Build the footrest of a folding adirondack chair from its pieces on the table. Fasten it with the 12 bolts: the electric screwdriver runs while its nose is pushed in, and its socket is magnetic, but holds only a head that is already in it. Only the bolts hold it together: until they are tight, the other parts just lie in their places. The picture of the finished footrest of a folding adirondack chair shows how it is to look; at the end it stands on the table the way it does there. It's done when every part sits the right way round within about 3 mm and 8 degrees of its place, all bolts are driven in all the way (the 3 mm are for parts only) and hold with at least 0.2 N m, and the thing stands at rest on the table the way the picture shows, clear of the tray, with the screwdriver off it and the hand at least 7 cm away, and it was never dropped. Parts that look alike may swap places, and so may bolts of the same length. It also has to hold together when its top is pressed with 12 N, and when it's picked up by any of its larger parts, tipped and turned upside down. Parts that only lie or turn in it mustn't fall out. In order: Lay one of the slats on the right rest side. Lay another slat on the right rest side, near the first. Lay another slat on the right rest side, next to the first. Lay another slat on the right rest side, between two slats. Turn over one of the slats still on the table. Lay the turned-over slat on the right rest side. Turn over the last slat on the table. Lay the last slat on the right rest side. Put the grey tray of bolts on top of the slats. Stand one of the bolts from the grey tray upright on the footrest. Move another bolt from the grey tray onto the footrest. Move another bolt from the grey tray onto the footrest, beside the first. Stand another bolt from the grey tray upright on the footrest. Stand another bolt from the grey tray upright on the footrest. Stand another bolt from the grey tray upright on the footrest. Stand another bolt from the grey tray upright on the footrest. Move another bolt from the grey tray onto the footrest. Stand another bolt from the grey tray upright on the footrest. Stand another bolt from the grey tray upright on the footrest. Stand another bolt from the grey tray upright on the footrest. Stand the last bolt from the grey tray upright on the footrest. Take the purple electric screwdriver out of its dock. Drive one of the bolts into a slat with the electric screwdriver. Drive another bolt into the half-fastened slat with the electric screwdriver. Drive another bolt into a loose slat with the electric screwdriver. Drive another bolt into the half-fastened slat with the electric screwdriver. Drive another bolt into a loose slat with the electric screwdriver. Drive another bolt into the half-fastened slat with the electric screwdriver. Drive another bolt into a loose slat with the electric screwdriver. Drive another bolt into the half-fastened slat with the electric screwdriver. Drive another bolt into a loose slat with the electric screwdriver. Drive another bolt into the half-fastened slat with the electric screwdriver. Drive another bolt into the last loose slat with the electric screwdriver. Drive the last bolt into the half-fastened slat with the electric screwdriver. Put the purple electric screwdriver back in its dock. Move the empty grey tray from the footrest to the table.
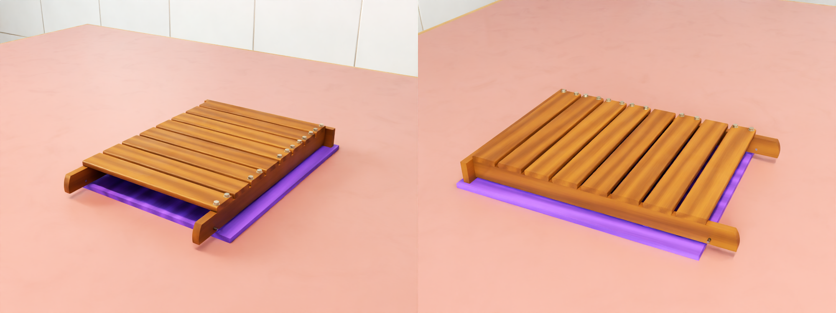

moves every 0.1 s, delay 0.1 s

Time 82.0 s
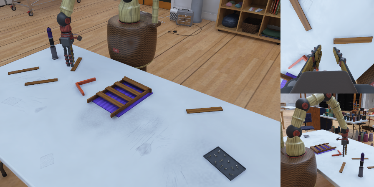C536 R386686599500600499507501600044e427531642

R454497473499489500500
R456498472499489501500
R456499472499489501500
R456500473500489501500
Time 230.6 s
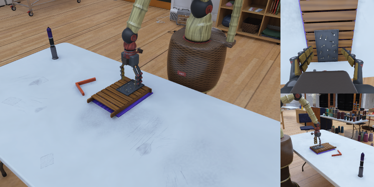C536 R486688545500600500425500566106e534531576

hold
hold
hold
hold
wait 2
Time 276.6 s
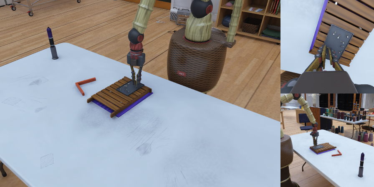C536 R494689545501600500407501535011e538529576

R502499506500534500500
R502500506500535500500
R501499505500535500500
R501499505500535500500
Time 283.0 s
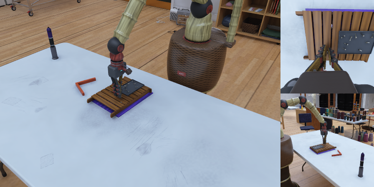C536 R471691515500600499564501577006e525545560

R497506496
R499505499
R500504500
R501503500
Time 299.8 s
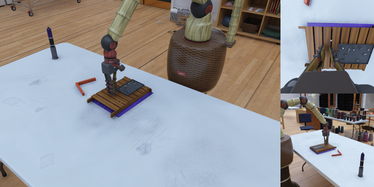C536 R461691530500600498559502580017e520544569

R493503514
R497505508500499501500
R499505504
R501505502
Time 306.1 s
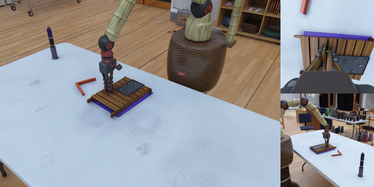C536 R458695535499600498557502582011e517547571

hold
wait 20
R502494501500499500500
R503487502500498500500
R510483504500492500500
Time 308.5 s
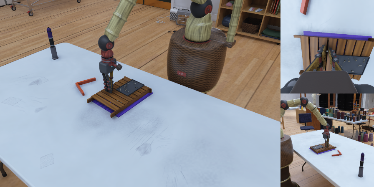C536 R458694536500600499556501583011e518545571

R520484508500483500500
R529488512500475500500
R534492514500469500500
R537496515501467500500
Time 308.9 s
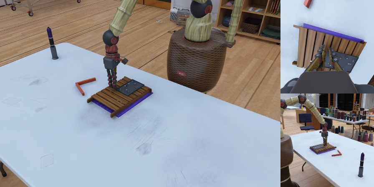C536 R467689540500600498530502595011e525537575

R537498516501466500500
R534498515500469500500
R530498513500474499500
R522499510500480499500
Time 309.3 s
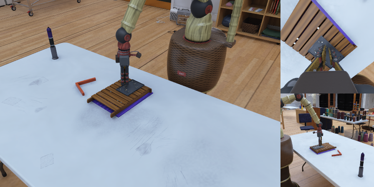C536 R482688546499600499482501598011e532531577

R515499507500486499500
R509499504500492500500
R503498502
hold
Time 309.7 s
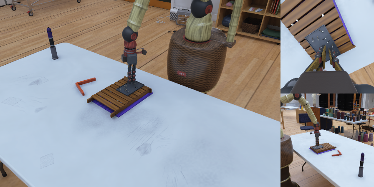C536 R487689549500600499464501593011e534530578

hold
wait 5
R501499500
hold
hold
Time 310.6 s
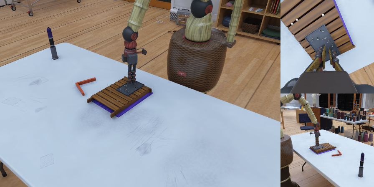C536 R487689549500600499465501594011e534530578

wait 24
R502498501
R507499505500497500500
R513500509500493500500
R516502511500491500500
R516503511500491500500
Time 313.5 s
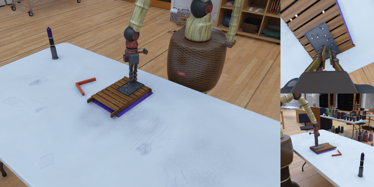C536 R490689551500600499460501592011e535529579

R512506509501493500500
R507508505501496500500
R503508502
R502506502
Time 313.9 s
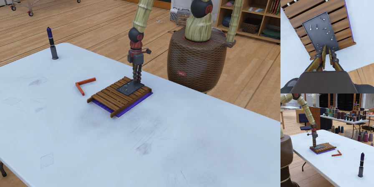C536 R495693554500600500451500587011e535530579

R502504501
R501503501
R501503501
R501502500
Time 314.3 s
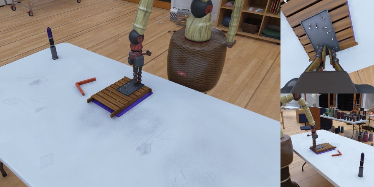C536 R495695555500600500451500587011e534531578

hold
R501502501500500500495
R501502501500500500495
R501502501500500500495
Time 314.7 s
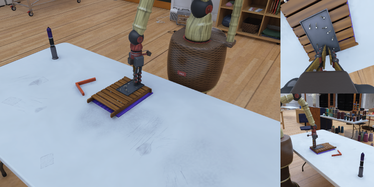C536 R495695554501600500451501587011e534532578

hold
hold
hold
hold
hold
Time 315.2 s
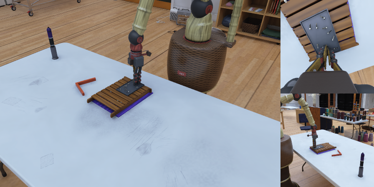C536 R495695554501600500451501587003e534532578

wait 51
R501500501
R500494501
R498488499500502500500
R492485493500509501500
R484489487500517500500
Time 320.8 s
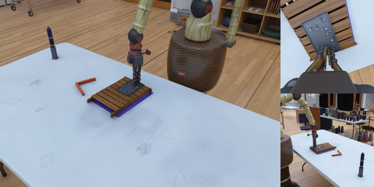C536 R494692554501600500453501588003e535530579

R476494479500524500500
R470497475500529500500
R469499473500531500500
R471499474499531500500
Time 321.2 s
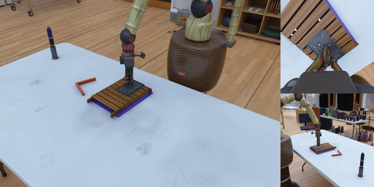C536 R481690542501600500495500600003e530534574

R472498475499530501500
R473498476500529501500
R476499480500524501500
R483501485499518501500
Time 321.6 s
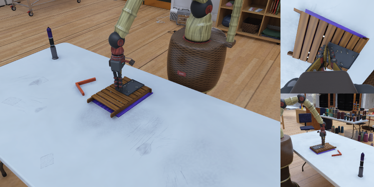C536 R469691532501600500537500593003e524541569

R490502491499512501500
R495502495499507501500
hold
R500498500500501501500
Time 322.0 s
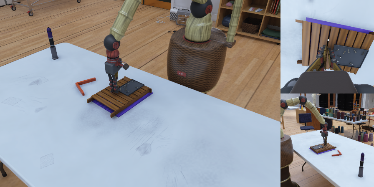C536 R466692529500600499548501588003e522543568

hold
hold
R501499500
hold
hold
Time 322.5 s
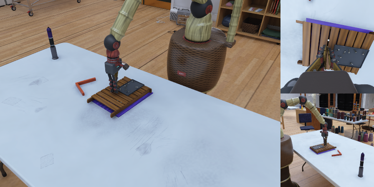C536 R466692529499600499548501588003e523543568

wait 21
R501496500
R501493500
R501496501
R502504501
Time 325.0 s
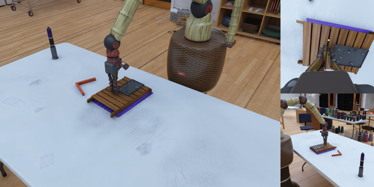C536 R466691529499600499548501588003e523542568

R502509501
R501508500
R500504500
R501502501
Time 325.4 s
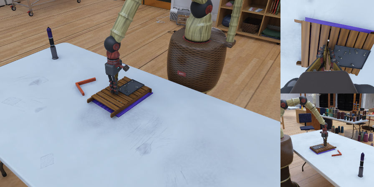C536 R466695529499600499548501588003e522545567

R502501501
hold
R502499501500500500505
R501498501
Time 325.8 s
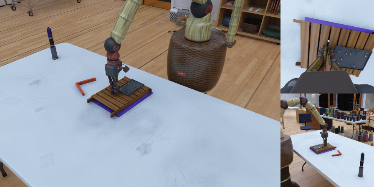C536 R466695529499600499548501588003e521545567

hold
R501498500
R501498500500500500497
hold
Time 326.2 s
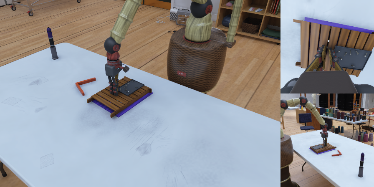C536 R466695529499600499548501588011e521545567

hold
hold
hold
hold
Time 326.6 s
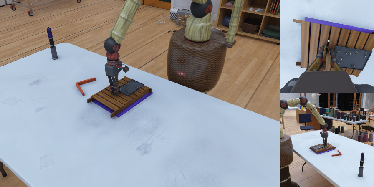C536 R466695529500600499548501588007e521545567

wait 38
R502497501500500500504
R502491501
R504484504500498500500
R511483513499494500500
R520487524499490500500
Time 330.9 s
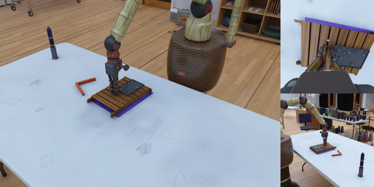C536 R467692530500600499547501588008e523543568

R528493533500486500500
R529496536501484500500
R527499533501486500500
R522500526500488500500
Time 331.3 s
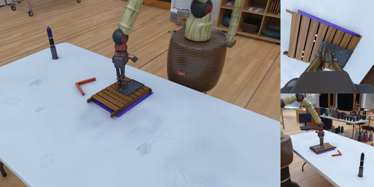C536 R477689543500600498529502596011e529534575

R517502520500491499500
R512503515501494499500
R508505509501496500500
R505506504
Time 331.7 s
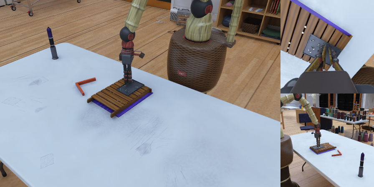C536 R485691552500600498515502599011e531532580

R503505502
R502504501
R502503501
R502502501
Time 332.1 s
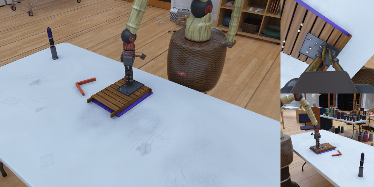C536 R486694553500600499514501599011e530533579

hold
hold
R501498500500500500496
hold
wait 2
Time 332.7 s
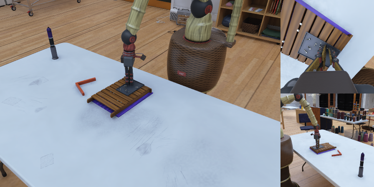C536 R486694553500600499514501599011e530533579

hold
hold
hold
hold
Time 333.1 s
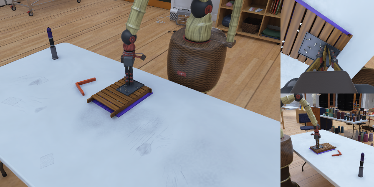C536 R486694553500600499514501599006e530533579

hold
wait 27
R501497500
R500492498500501500500
R497488493500505500500
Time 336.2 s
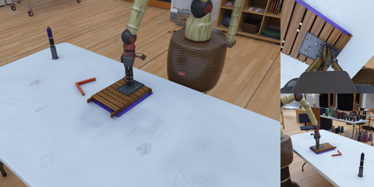C536 R486693553500600499515501599003e531533579

R491489485500512500500
R485493475500520500500
R503500504500497500500
hold
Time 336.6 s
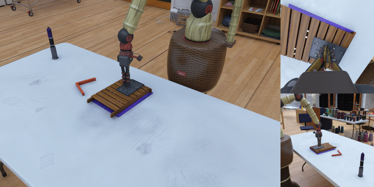C536 R483691548500600500525500597003e530533577

hold
hold
hold
hold
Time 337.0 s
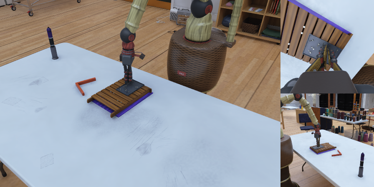C536 R485691551500600499520501598003e531532578

hold
hold
hold
hold
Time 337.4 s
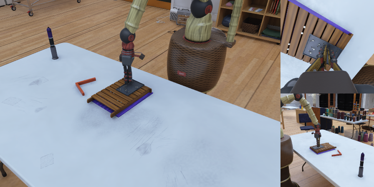C536 R484691551500600499520501598003e531532578

hold
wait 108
R501498499500498500508
R499496495500494500500
R497495489500487500500
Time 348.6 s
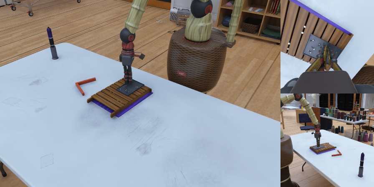C536 R484691550500600499518501598003e531532578

R494495483500479500500
R493497478500472500500
R491497474499469500500
R491497474499469500500
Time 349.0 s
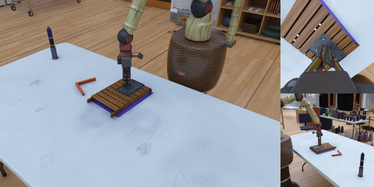C536 R480690541501600499478501597011e530534573

R493497478500473501500
R495497484500478501500
R496496489499485500500
R498497493499491500500
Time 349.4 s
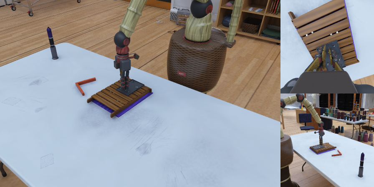C536 R477689533501600500448500586011e529536570

hold
hold
R501498500500500500500
hold
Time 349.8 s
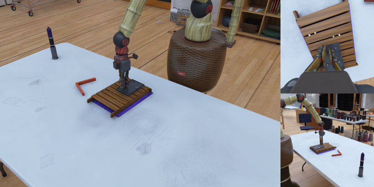C536 R477689532501600499444501583011e529536569

hold
R501499501
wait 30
R502498502
R505499507500498500500
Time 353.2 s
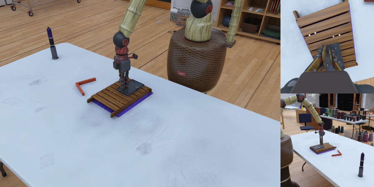C536 R477689532501600499444501583011e529537569

R508501511500497500500
R507503511500497500500
R505505508
R503507504500499500500
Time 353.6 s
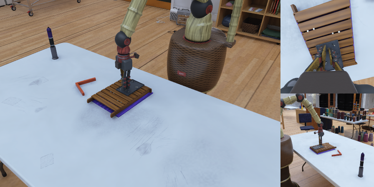C536 R479690536501600500441501581011e530536571

R501507502
R500504501
R501502500
R501501500
